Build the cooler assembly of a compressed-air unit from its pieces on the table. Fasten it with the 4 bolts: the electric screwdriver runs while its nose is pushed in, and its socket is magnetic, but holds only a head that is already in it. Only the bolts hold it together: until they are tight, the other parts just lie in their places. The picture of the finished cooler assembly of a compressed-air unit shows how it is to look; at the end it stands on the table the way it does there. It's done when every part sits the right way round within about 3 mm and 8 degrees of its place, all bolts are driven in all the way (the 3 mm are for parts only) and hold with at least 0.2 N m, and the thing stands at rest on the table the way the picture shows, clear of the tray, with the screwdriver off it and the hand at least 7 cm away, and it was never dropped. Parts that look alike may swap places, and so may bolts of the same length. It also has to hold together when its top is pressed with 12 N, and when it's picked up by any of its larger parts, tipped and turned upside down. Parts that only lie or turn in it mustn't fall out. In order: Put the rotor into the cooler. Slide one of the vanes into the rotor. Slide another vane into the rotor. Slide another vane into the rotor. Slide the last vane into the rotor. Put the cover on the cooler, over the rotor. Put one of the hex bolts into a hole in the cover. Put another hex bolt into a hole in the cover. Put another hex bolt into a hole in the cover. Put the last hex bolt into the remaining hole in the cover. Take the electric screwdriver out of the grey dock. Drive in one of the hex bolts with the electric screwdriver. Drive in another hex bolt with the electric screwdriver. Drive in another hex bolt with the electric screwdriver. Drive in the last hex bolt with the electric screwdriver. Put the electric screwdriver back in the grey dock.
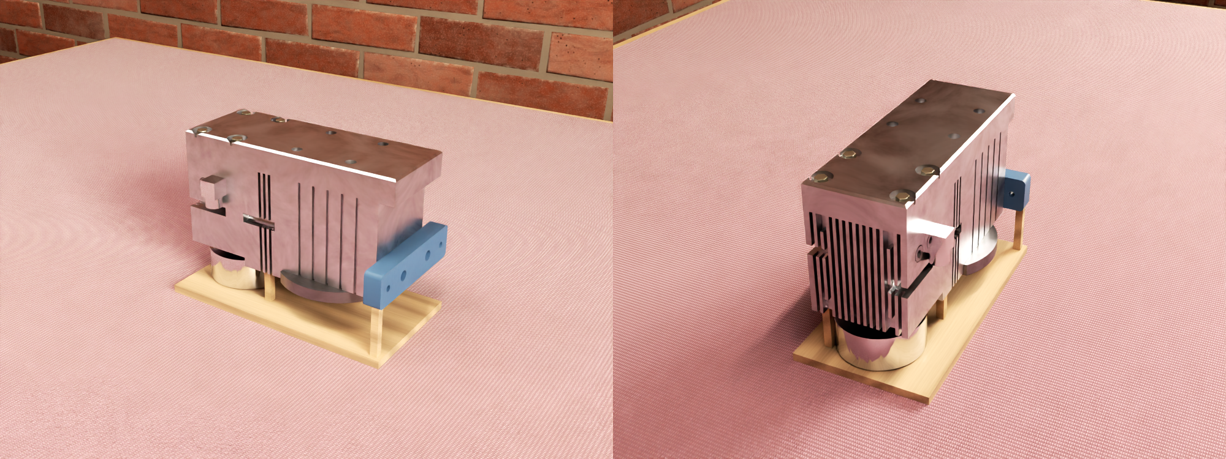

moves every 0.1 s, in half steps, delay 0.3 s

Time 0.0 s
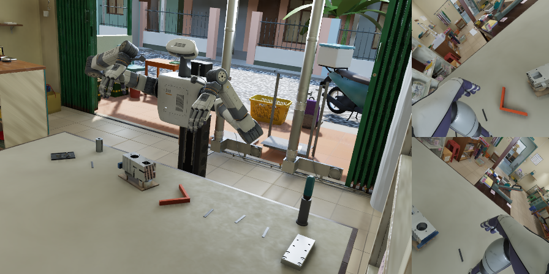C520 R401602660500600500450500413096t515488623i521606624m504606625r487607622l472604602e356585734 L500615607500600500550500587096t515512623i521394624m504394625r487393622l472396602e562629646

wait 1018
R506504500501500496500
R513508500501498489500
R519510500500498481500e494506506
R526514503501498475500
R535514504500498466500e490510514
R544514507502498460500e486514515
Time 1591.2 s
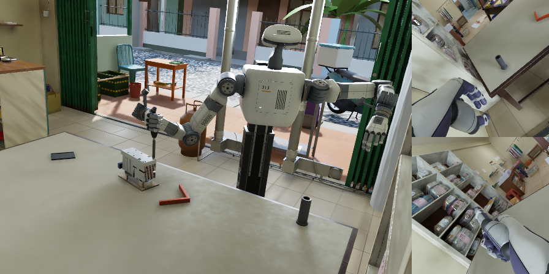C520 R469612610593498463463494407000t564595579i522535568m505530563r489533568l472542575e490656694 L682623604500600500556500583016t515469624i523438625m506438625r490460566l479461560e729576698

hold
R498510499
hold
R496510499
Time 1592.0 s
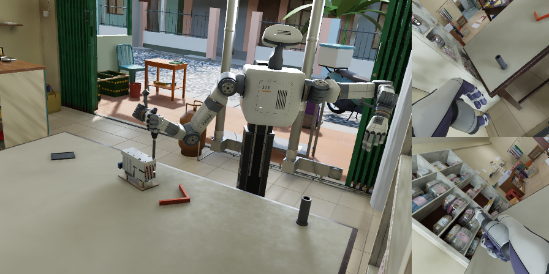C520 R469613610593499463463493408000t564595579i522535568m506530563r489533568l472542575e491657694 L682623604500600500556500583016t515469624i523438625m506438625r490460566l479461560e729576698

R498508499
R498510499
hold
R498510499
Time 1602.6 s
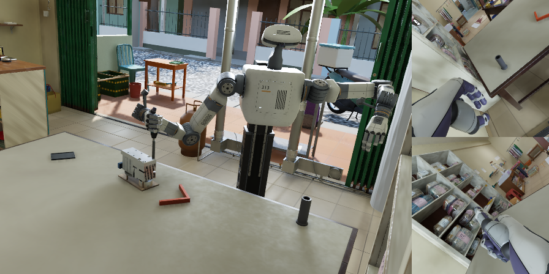C520 R468612609593498463463493407000t565595579i522534567m505530562r489532568l472542575e490656695 L682622603501600500556499583016t515469624i523438625m506438625r490460566l479461560e729576698

R452500486502500501500
R452502487
R459502490
R475502493
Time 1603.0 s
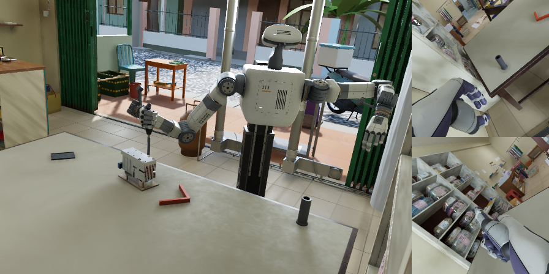C520 R462609607593498463463494407000t565595579i522534567m505530562r489532568l472542575e484653692 L682622604500600500556500583016t515469624i523438625m506438625r490460566l479461560e729576698

R486502496
hold
hold
hold
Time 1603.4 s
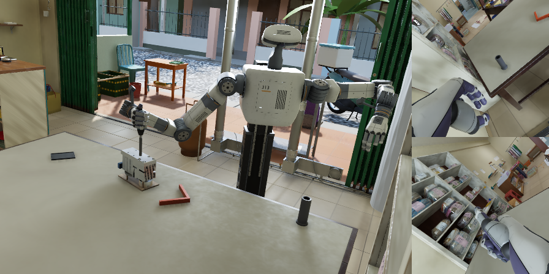C520 R454609605593498463463494407000t565595579i522534567m505530562r489532568l472542575e479649689 L682623604500600500556500583016t515469624i523438625m506438625r490460566l479461560e729576698

hold
R500500500501500502500
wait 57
R502502501
R502508501
R501512502
R500512500501500502500
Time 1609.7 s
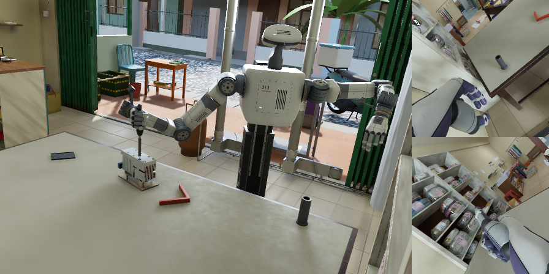C520 R454610605593498463463494407000t565595579i522534567m505530562r489532568l472542575e479649689 L682623604500600500556500583016t515469624i523438625m506438625r490460566l479461560e729576698

R500512500
R500512500
R500514500
Rl500499497
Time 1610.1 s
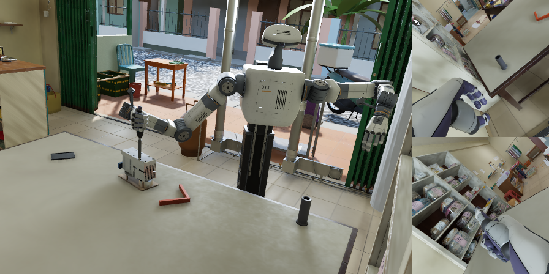C520 R454612605593499463463494407000t565595579i522534567m505530562r489532568l472542575e479650689 L682623604500600500556500583016t515469624i523438625m506438625r490460566l479461560e729576698

hold
R498508499m500504495
R498510501
R498510501
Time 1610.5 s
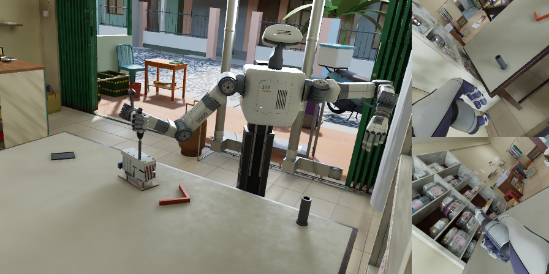C520 R455613606593500463463493407000t565595579i522534567m506530562r489532568l472542575e480650689 L682623604500600500556500583016t515469624i523438625m506438625r490460566l479461560e729576698

R498510499
R498512499
hold
hold
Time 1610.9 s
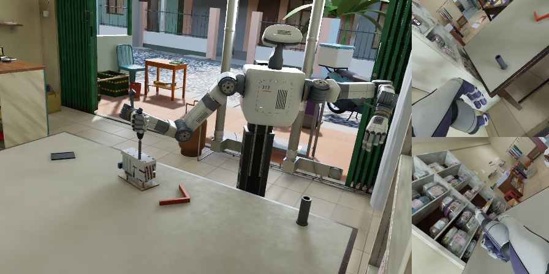C520 R455614606593500463463493407000t565595579i522534567m506530562r489532568l472541575e480650689 L683623604500600500556500583016t515469624i523438625m506438625r490460566l479461560e729576698

R498512499
hold
R495512497
hold
